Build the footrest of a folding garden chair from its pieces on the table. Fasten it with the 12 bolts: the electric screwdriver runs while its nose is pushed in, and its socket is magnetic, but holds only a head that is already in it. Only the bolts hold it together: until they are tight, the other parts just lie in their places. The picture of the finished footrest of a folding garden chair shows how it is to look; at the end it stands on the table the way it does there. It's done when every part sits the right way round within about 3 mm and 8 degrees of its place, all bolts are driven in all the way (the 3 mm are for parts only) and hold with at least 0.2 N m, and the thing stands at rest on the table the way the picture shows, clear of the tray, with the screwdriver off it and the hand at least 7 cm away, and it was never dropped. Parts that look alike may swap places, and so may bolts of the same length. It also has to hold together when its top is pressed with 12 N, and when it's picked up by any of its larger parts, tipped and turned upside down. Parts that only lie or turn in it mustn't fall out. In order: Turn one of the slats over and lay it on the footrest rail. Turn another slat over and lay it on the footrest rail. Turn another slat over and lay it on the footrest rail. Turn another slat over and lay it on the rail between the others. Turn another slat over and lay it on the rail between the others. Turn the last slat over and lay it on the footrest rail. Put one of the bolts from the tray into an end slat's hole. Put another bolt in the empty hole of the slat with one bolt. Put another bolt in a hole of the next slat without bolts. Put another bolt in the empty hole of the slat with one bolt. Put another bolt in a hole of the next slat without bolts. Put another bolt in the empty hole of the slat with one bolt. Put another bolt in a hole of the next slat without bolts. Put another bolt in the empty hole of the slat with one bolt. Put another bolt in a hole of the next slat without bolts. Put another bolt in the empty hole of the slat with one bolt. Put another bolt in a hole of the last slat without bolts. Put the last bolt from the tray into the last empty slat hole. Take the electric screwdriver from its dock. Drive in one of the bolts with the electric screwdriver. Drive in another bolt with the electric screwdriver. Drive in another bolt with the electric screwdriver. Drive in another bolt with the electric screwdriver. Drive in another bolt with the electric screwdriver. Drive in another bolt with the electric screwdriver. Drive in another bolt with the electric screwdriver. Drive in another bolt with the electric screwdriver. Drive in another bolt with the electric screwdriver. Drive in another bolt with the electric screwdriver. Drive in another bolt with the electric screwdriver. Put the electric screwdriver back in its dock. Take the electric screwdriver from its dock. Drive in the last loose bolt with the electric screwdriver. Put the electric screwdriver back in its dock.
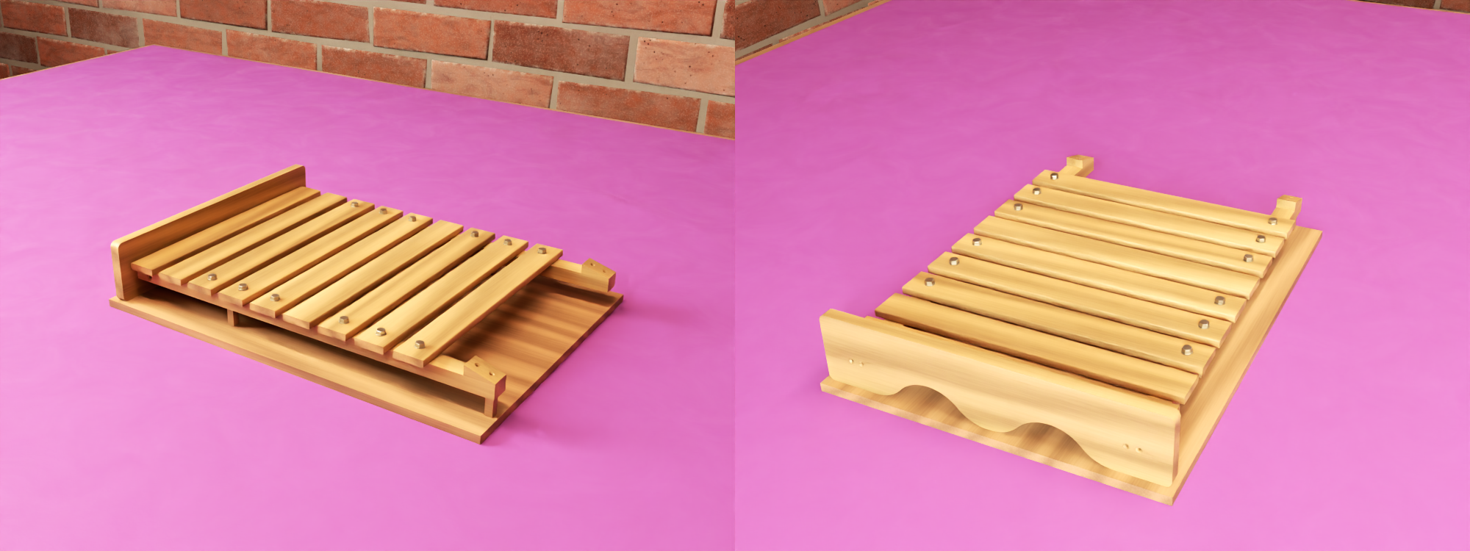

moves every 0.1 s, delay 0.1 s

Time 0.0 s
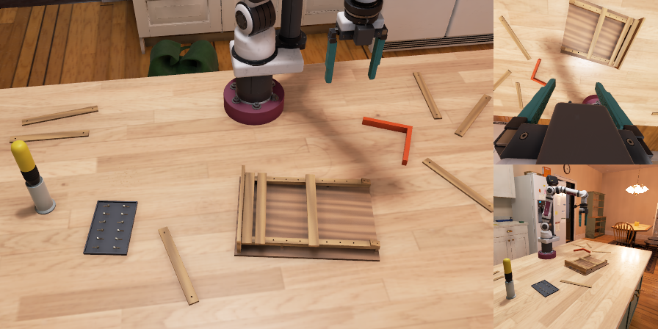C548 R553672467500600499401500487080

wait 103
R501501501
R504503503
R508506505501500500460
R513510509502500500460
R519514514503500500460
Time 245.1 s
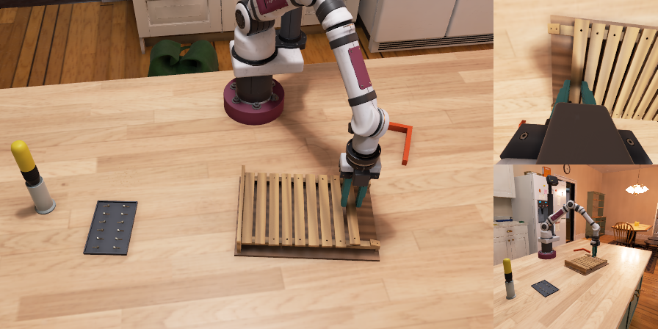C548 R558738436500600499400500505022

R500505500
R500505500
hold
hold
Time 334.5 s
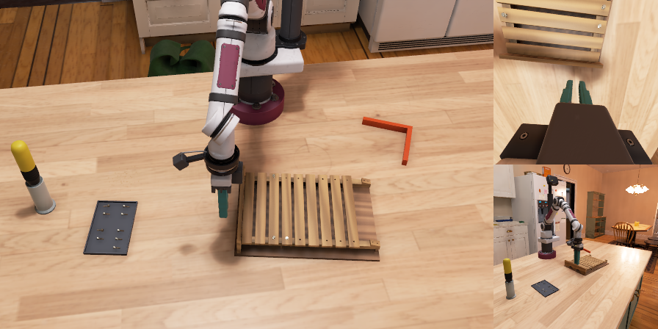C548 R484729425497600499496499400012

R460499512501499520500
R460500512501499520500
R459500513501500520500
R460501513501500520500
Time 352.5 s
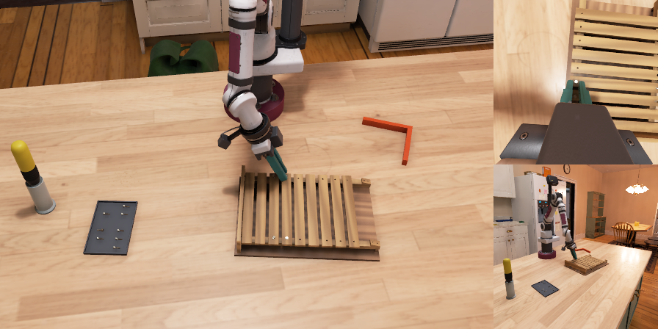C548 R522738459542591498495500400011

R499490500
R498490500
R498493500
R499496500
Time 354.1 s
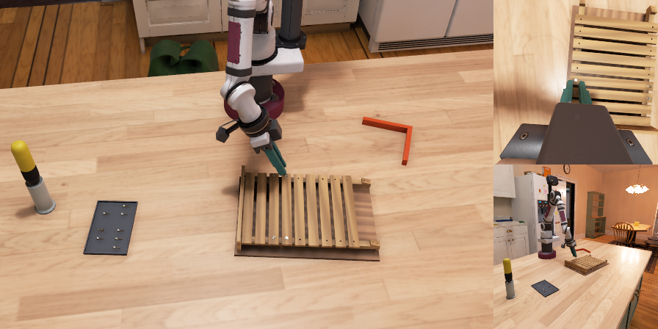C548 R521733459542591498495500400011

hold
hold
hold
hold
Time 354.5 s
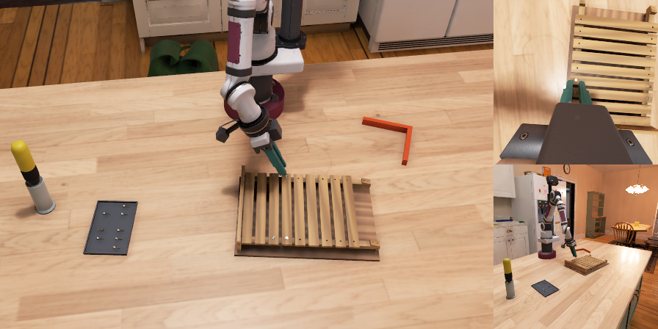C548 R521733459542591498495500400011

hold
hold
hold
hold
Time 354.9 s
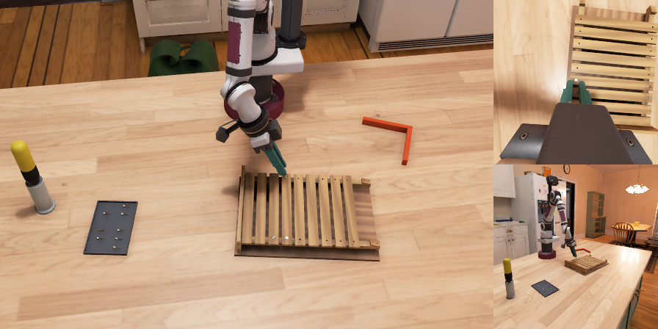C548 R521733459542591498495500400011

hold
hold
hold
hold
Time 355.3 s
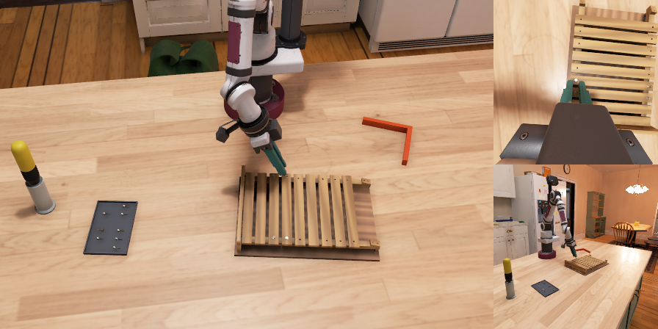C548 R521733459542591498495500400011

hold
hold
hold
hold
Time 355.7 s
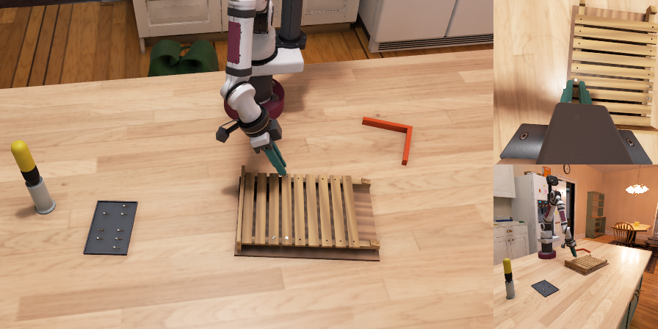C548 R521733459542591498495500400011

hold
hold
hold
hold
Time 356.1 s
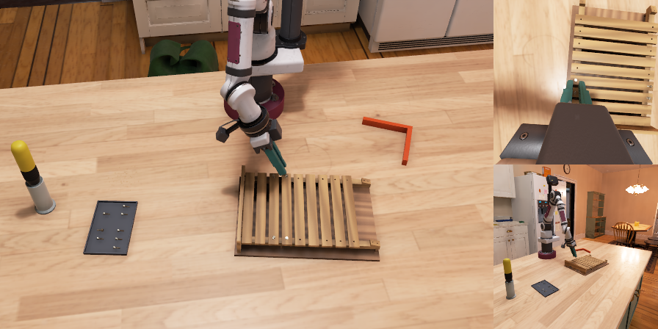C548 R521733459542591498495500400011

hold
hold
hold
hold
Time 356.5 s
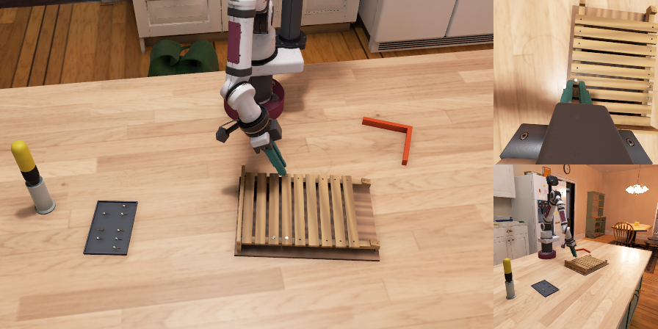C548 R521733459542591498495500400011

hold
hold
hold
hold
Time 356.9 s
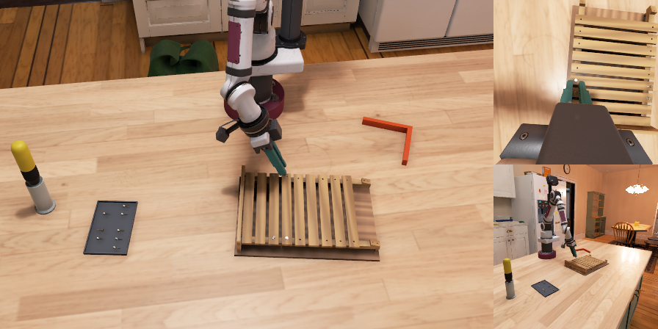C548 R521733459542591498495500400011

hold
hold
hold
hold
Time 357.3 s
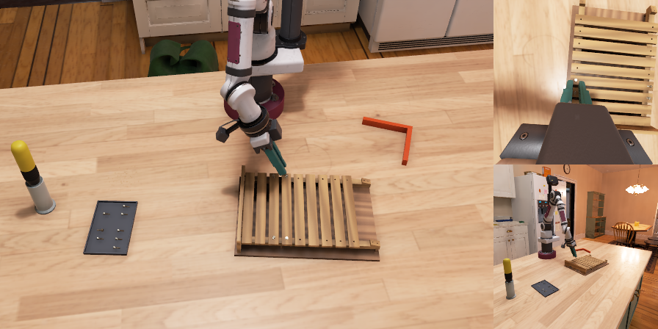C548 R521733459542591498495500400011

hold
hold
hold
hold
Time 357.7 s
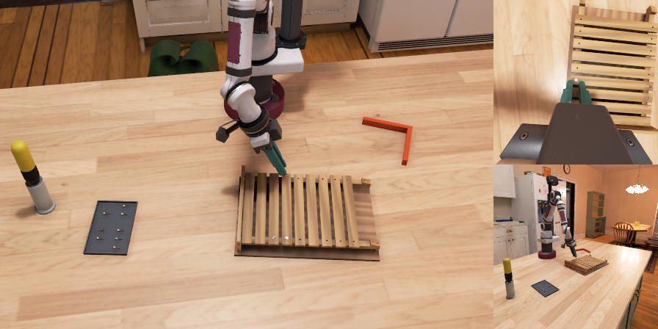C548 R521733459542591498495500400011

hold
R498500499
R494499497500500501500
R487497494500500503500
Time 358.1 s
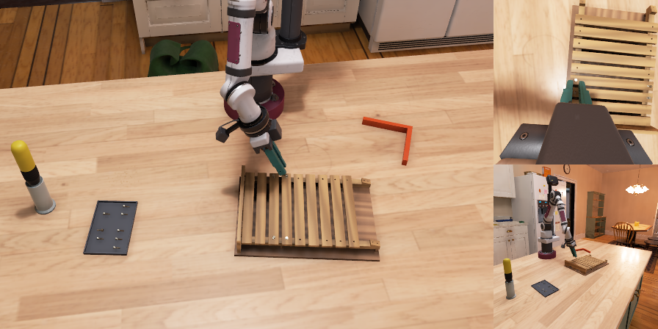C548 R521733458542591498495500400011

R480495490500500505500
R472495487501501509500
R465495485501501513500
R461495484501501517500
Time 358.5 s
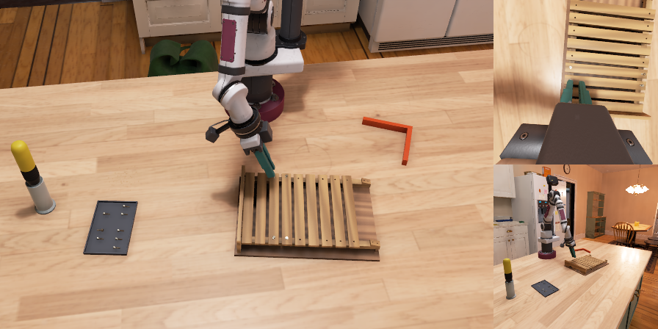C548 R512731455535594498495500400011

R459495484502501519500
R458495484502501519500
R458496484501501520500
R458498484501501520500
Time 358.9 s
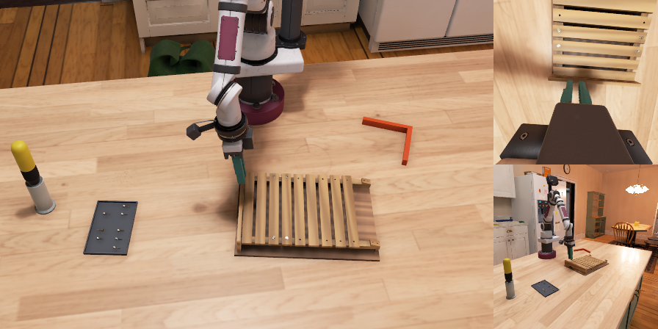C548 R495729448511599501493501400011

R459499484501501520500
R460500484501500520500
R459500484501500520500
R458500485501501520500
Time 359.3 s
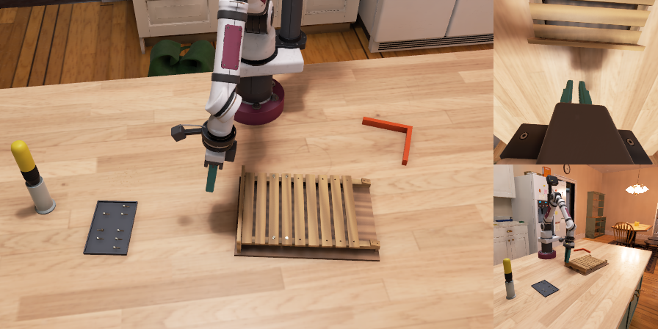C548 R476728441483598503492502400011

R460499485501501520500
R461500485501501521500
R460503485501501521500
R460504484501500520500
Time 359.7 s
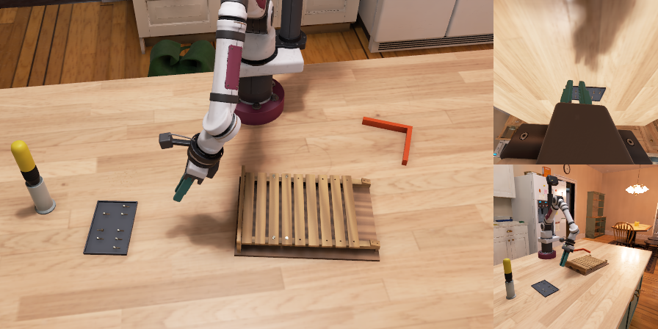C548 R458728435456590506490502401011

R461504484501500520500
R462506485501500520500
R463509487501500519500
R467513489501500516500
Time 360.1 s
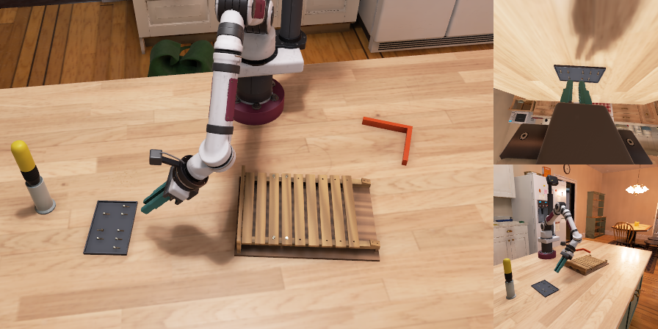C548 R441731429433574509488502401011

R471516492500500513500
R477517495500500509500
R483518497
R489515499500499502500
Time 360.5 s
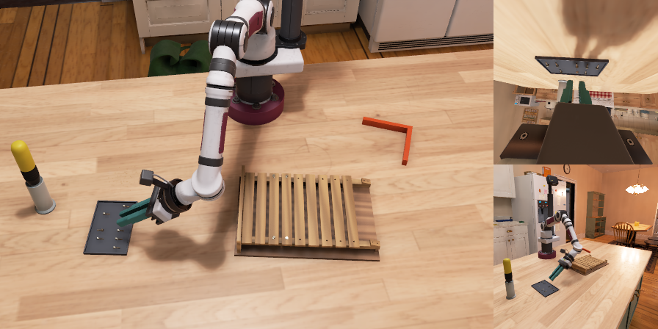C548 R428737425421560511487501401011

R494510500
R497506500
hold
hold
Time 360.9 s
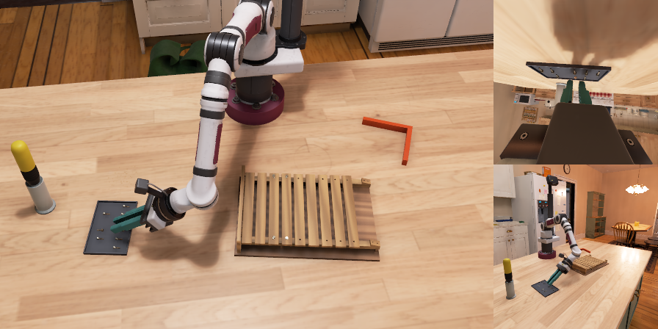C548 R424741425420558511487501401011

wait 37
R499500500
R496501501
R491502501
R485504502500501500500
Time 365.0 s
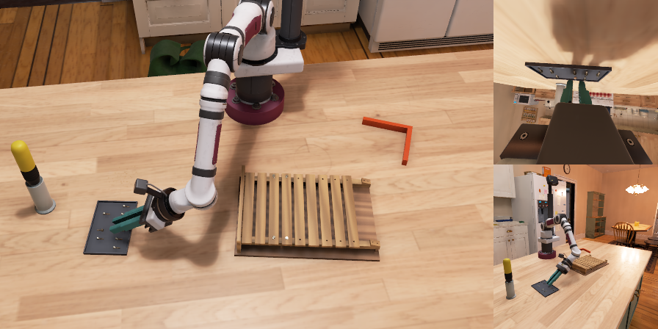C548 R424742425420558511488501401011

R482505502
R484506502
R489507501
R494507501
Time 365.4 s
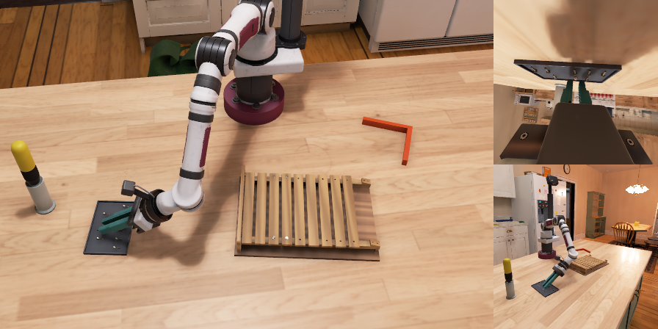C548 R417744426420559512487501401011

R498505500500500500497
R499502500500500500506
R500501500500500500497
hold
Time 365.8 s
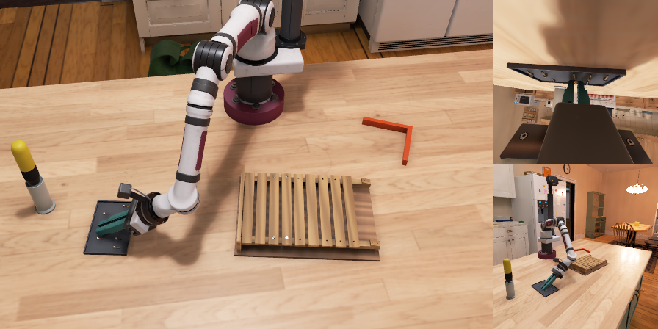C548 R415746427420558512486501401007

hold
hold
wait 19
R500500501
R500496501
